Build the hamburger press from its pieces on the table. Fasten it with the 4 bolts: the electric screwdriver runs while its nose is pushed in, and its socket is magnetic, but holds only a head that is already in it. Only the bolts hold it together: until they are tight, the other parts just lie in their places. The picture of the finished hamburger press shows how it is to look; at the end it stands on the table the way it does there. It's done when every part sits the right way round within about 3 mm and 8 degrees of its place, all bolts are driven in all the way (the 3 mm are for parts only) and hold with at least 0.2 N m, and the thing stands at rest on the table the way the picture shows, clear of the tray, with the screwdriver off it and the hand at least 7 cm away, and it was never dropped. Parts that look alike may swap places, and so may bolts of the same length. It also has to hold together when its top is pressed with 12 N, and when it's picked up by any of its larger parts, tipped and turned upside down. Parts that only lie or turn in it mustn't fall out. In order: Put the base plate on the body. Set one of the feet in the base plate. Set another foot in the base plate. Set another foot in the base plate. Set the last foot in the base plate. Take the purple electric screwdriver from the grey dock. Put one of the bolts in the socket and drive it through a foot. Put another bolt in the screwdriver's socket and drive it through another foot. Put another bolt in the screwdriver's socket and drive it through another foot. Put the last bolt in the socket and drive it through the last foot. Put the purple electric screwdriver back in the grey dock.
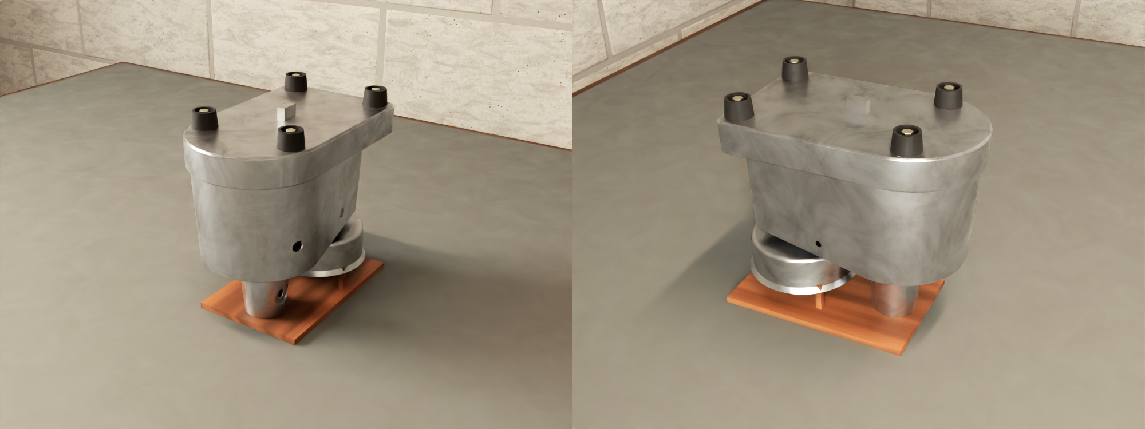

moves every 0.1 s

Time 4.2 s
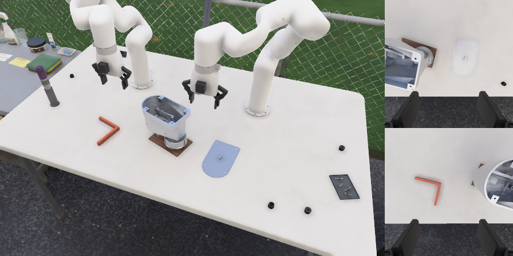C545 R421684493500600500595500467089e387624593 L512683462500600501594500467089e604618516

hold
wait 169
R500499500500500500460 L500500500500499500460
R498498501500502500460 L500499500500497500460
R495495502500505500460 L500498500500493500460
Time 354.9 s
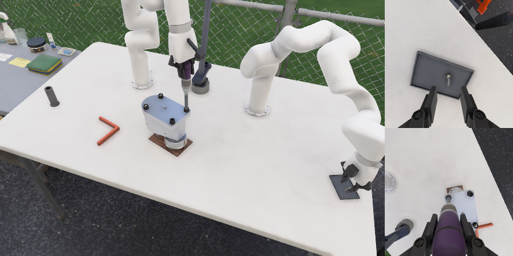C545 R495659479511598486426499433037e434614578 L653742413500600500541500409040e602631492

hold
hold
hold
hold
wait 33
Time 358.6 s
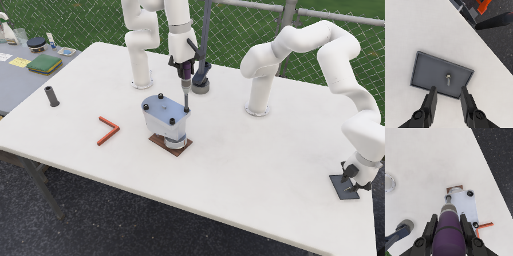C545 R495659479511598486425499434037e434614578 L653742413500600500541500409040e602631492

hold
hold
hold
hold
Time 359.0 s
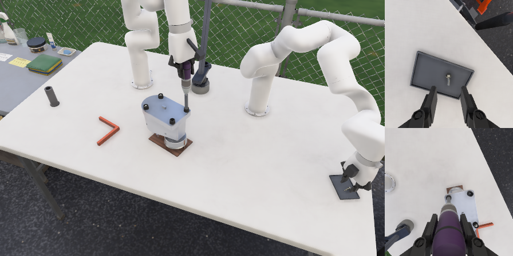C545 R495659479511598486425499434037e434614578 L653742413500600500541500409040e602631492

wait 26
L500501500500500500474
L500503500
L499506500500499500500
L498509500500498500500
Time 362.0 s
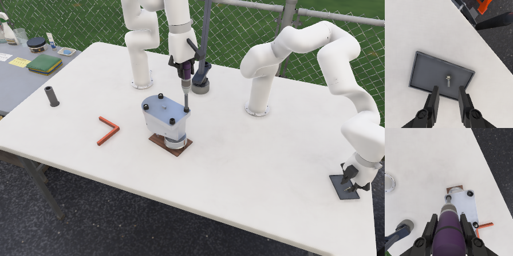C545 R495659479511598486425499434037e434614578 L653744413500600500542500409028e602632491

L498511500
L499510500500499500500
L499508499
L499507499
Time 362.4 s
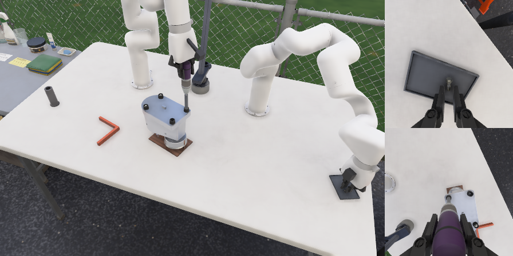C545 R495659479511598486425499434037e434614578 L652747413500600500543500410014e603633490

L499507500
L500505501
L501504500
hold
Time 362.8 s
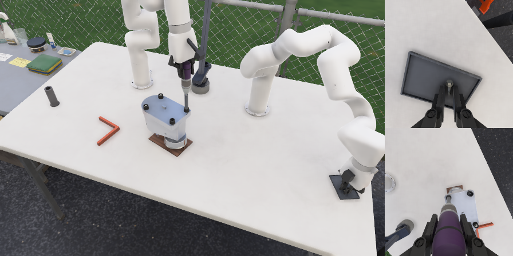C545 R495659479511598486425499434037e434614578 L652750413500600500543500410014e603634489

L500502499
L500501500500500500486
hold
hold
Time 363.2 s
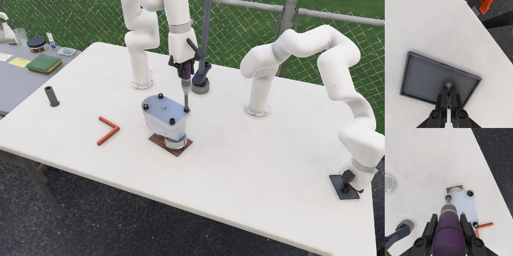C545 R495659479511598486425499434037e434614578 L652750413500600500543500410005e603634489

L500501500
hold
hold
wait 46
R500504500 L500499500
